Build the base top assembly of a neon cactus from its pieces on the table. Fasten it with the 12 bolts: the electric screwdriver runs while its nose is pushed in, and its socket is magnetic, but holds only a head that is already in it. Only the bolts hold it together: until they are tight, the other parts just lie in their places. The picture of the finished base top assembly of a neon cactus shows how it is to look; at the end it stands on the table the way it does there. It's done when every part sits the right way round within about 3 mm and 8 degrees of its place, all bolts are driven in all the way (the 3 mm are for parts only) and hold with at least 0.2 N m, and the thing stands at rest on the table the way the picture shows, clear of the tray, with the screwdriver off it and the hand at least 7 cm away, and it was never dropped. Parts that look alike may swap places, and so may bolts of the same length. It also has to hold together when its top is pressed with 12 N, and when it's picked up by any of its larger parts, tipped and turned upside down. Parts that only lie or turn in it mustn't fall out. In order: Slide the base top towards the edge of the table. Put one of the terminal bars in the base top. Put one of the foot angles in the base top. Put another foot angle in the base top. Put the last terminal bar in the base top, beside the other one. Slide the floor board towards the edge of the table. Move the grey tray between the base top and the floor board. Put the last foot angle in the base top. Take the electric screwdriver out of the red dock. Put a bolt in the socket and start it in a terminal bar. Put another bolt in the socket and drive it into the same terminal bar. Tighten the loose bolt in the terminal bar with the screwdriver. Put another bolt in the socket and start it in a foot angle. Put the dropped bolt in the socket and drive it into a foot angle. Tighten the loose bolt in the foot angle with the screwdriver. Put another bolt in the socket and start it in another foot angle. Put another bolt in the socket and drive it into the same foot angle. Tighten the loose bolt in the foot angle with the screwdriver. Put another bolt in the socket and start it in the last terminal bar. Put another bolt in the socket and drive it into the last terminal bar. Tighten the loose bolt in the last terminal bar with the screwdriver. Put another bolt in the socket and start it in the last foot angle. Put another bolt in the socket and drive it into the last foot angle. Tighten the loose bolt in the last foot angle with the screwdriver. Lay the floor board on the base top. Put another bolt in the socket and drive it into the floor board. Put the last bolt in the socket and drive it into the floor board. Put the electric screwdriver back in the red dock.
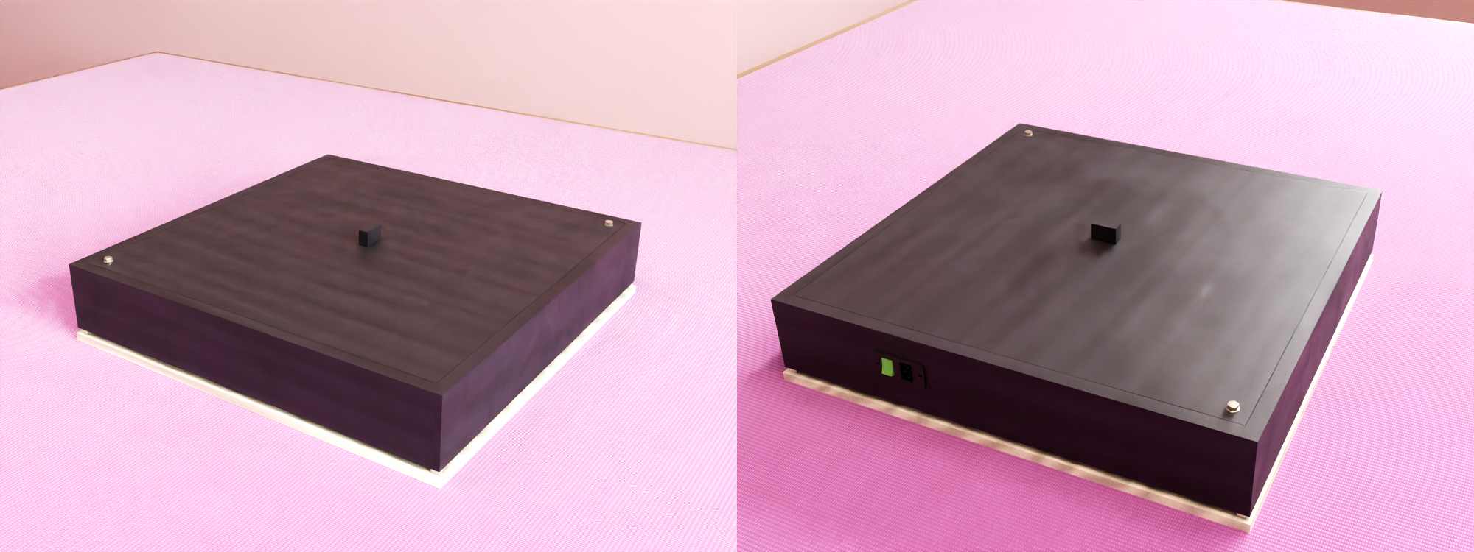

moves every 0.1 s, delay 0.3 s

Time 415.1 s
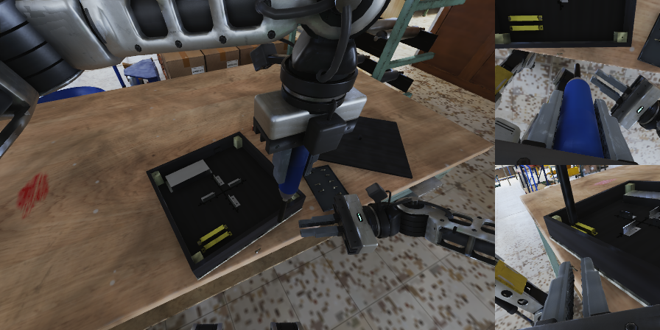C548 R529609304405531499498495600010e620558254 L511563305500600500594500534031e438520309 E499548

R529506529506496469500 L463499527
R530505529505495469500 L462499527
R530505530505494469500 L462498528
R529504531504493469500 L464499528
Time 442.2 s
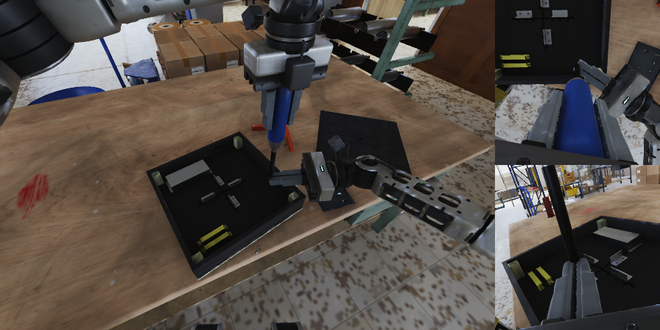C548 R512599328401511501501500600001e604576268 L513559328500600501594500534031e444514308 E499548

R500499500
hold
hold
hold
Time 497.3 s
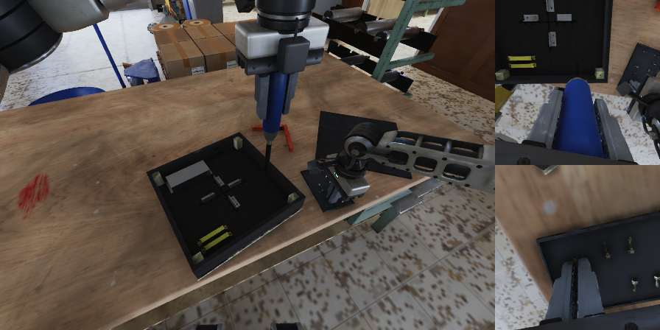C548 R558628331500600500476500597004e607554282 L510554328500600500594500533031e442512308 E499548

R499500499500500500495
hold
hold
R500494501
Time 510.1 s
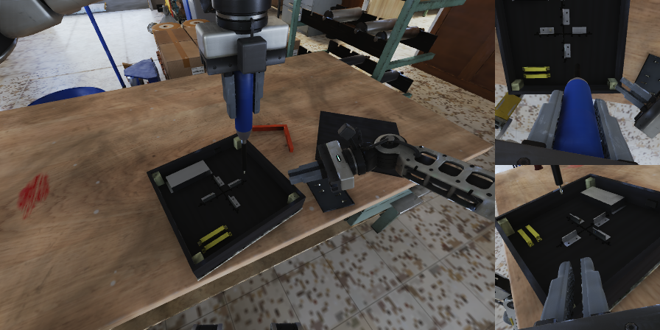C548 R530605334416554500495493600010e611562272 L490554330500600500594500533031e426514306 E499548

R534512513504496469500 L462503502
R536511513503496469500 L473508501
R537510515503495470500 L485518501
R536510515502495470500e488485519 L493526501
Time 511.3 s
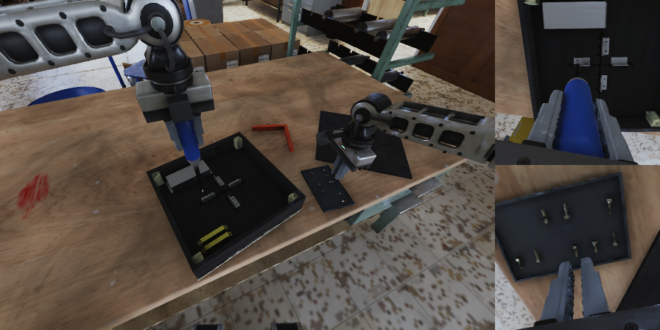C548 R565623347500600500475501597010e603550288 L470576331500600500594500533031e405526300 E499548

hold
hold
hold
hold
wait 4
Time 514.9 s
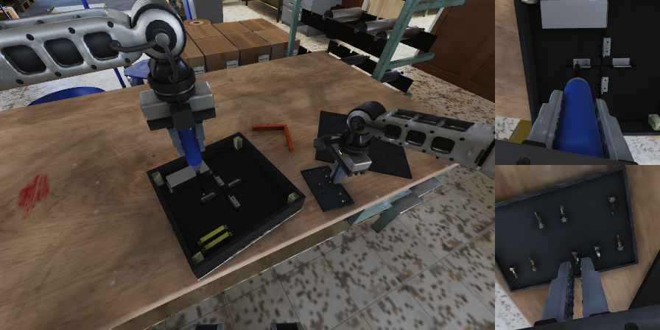C548 R565626347500600500482500598010e602551288 L470579331500600500594500533031e405528300 E499548

R500503500 L500504500
R500502500 L500503500
L500502501
L500501501
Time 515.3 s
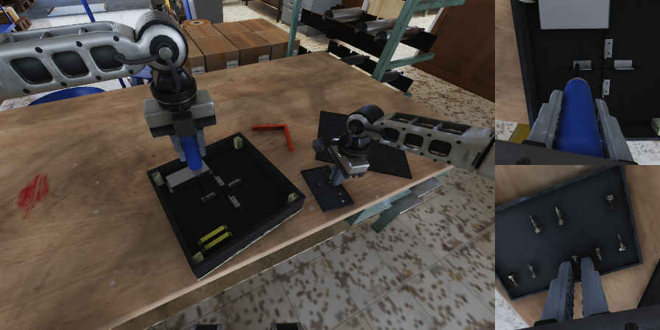C548 R565628347500600500486500599010e601552288 L470582331500600500594500533031e405529300 E499548

L500500500
R500501500500500500503
R500501500500500500503
R500501500500500500495
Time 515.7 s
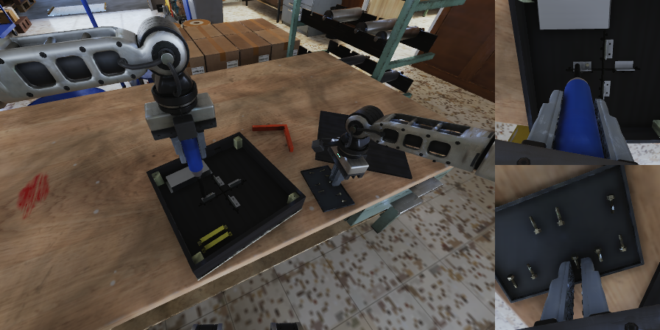C548 R565628347500600500486500599009e602552288 L470583331500600500594500533031e405530300 E499548

hold
hold
hold
hold
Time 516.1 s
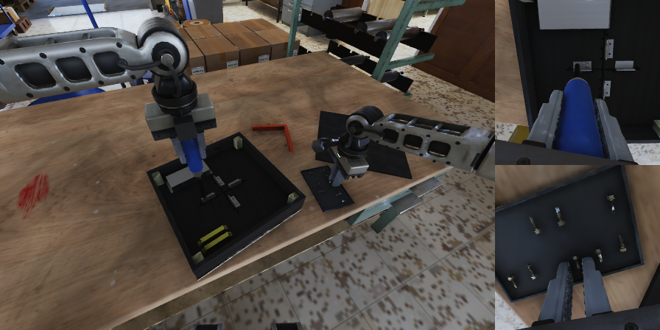C548 R565628347500600500486500599004e602552288 L470583331500600500594500533031e405530300 E499548

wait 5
L500500500
L500502500
L500505500
L500506500
L500506500
hold
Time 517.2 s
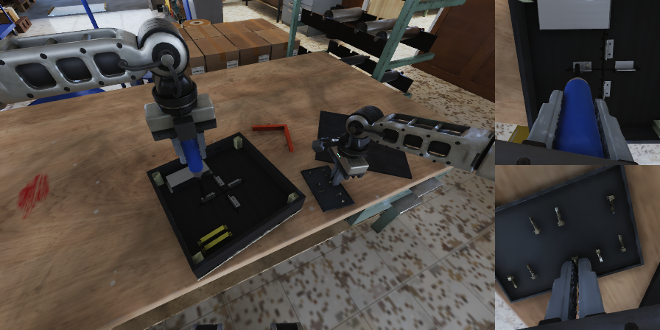C548 R565628347500600500486500599005e602552288 L470584331500600500594500533031e405530300 E499548

R500501500500500500500
hold
hold
hold
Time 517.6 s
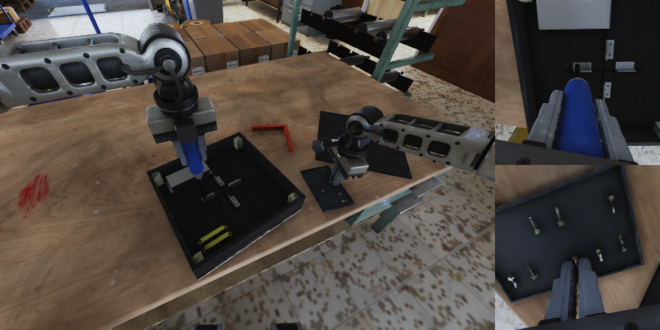C548 R565628347500600500486500599005e602552289 L470585331500600500594500533031e405531300 E499548

L500506500
R499501500
R498501499
R496501499 L499505500
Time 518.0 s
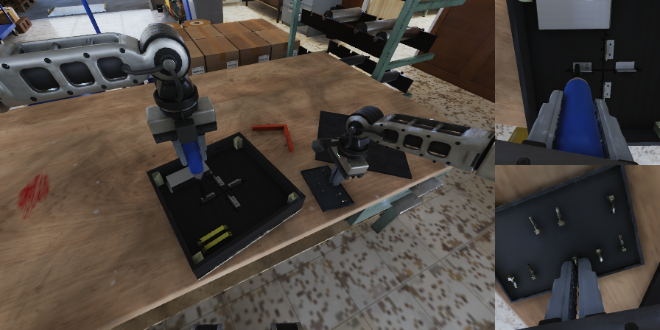C548 R565628347500600500486500599005e602552288 L470585331500600500594500533031e405531301 E499548

hold
R497501500 L499506500
R499501500500500500495
hold
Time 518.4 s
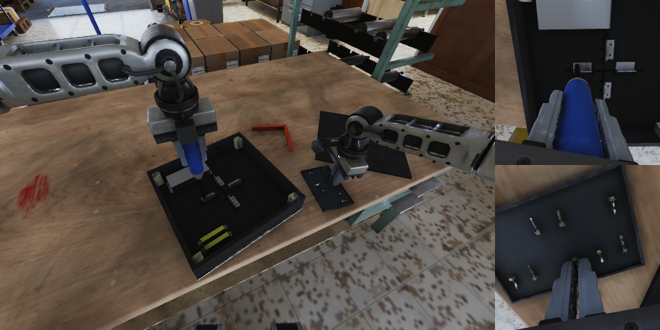C548 R564628347500600500486500599005e601552289 L470586331500600500594500533031e405531301 E499548

hold
L500506500
R500499501
R500493501500500501500
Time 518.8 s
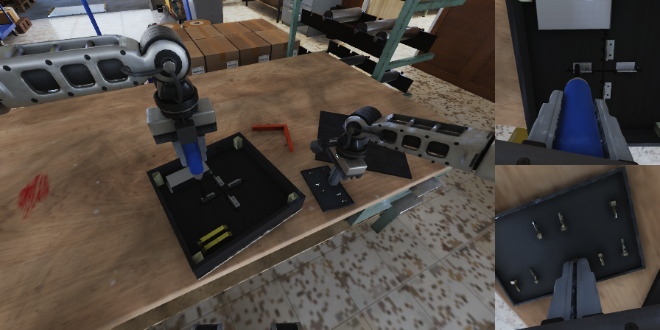C548 R564628346500600500486500599002e601552289 L470586331500600500594500533031e405531301 E499548

R498484500500500503500
R493475498500501510500 L499506500
R484471496499502518500
R472476491499502525500
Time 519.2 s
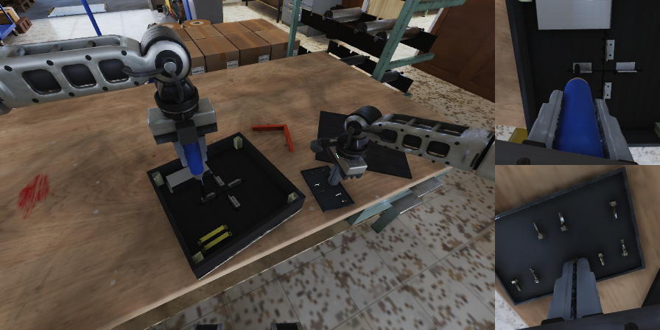C548 R563626346499600500486500599002e602551288 L470586331500600500594500533031e405531301 E499548

R461483486498503531500 L500506500
R456486484498503534500 L500507500
R456486485498503534500
R456485484497502534500
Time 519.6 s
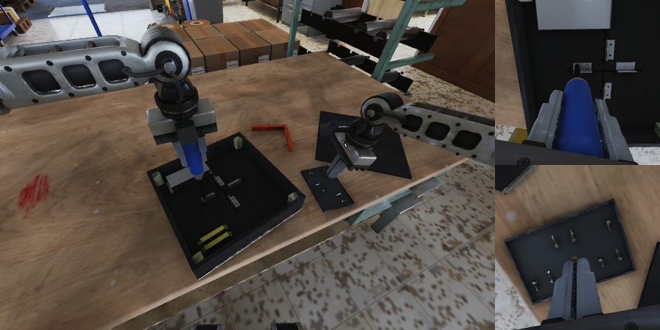C548 R554615343471596500489497599002e608551282 L470586331500600500594500533031e405531301 E499548

R457484484497502534500
R458483485497502534500
R458483485497502534500
R459483485497502533500
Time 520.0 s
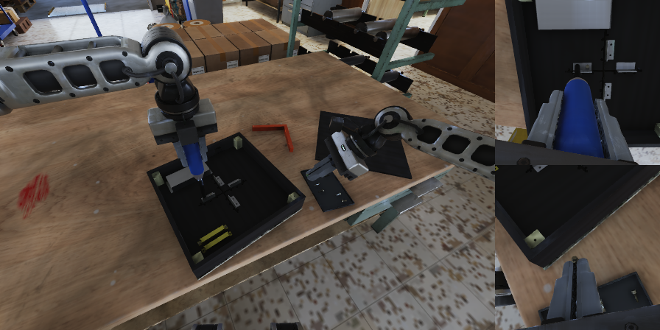C548 R536609337429570499495496600002e610558275 L470586331499600500594500533031e405531301 E499548

R463484486497501530500
R473488489497501523500
R483492493498501515500
R492496497499500507500
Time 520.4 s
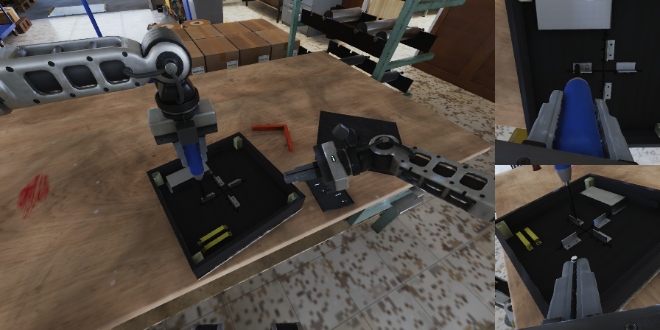C548 R518601331404529500500498600002e606571270 L470586331499600500594501533031e405531301 E499548

hold
L499506500
R500501501500500500500
hold
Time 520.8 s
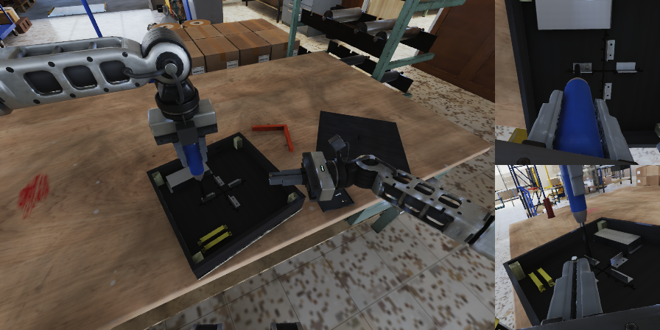C548 R512598328401510500500500600002e603576268 L470586331499600500594500533031e405531301 E499548

hold
L500506500
hold
hold
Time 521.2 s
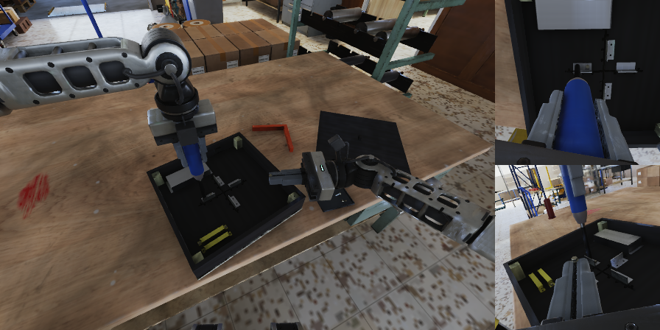C548 R512598328401510500500500600002e603576268 L470587331500600500594500533031e405531301 E499548

L499506500
hold
hold
hold
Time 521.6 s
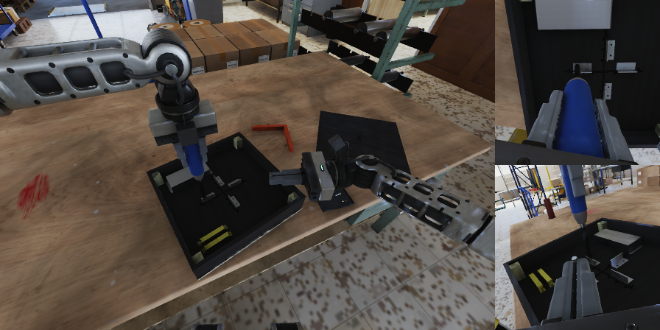C548 R512598328401510500500500600002e603576268 L470587331500600500594500533031e405531301 E499548

hold
hold
hold
hold
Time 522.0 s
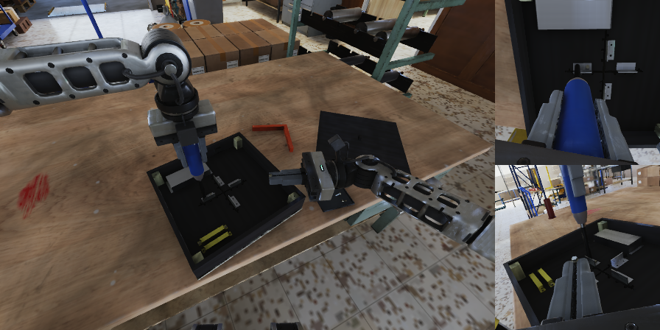C548 R512598328401510500500500600002e603576268 L470587331500600500594500533031e405532301 E499548

hold
hold
hold
hold
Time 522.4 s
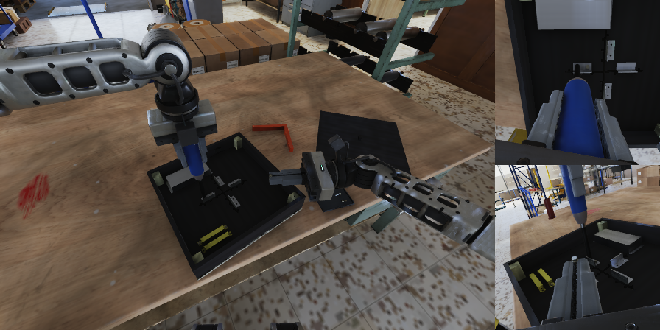C548 R512598328401510500500500600002e603576268 L470587331500600500594500533031e405532301 E499548

hold
hold
hold
L500504500
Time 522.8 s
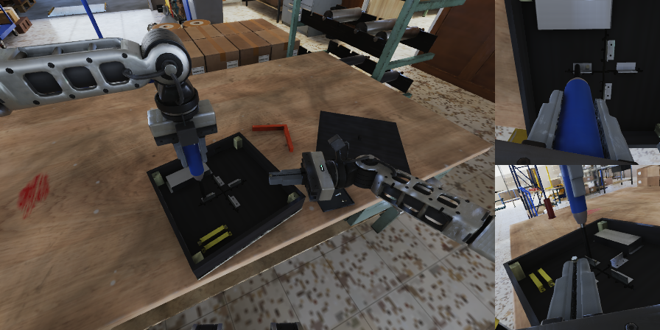C548 R512598328401510500500500600002e603576268 L470587331500600500594500533031e405532301 E499548

L499502500
L499497500
L499493500
L502491501
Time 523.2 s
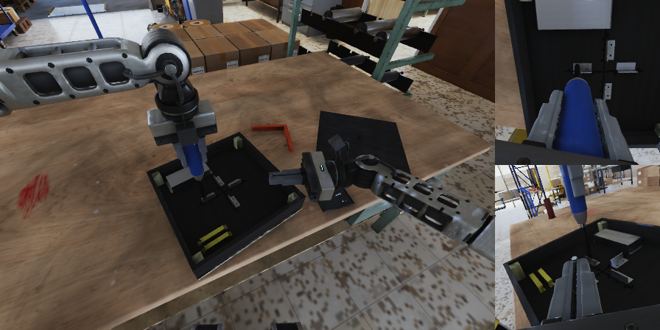C548 R512598328401510500500500600002e603576268 L470586331500600500594500533031e405531300 E499548

L506487503
L510492506
L510499508
L507504505
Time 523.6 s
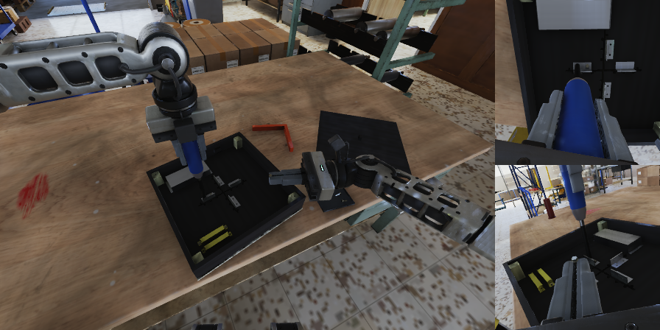C548 R512598328401510500500500600002e603576268 L471583332500600500594500533031e406530301 E499548

L503505501
L501503500
hold
hold
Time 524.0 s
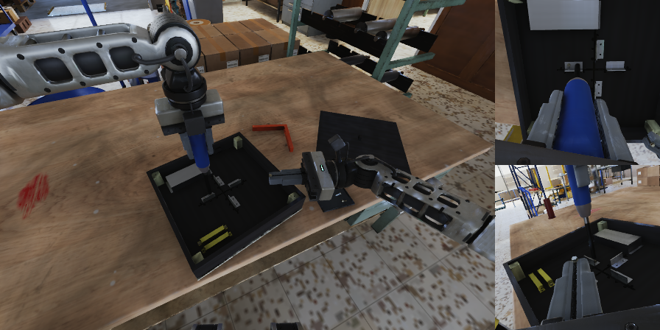C548 R512598328401510500500500600002e603576268 L474584334500600500594500533031e409530302 E499548

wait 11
L500500500
L500502500
L500505500
L500507500
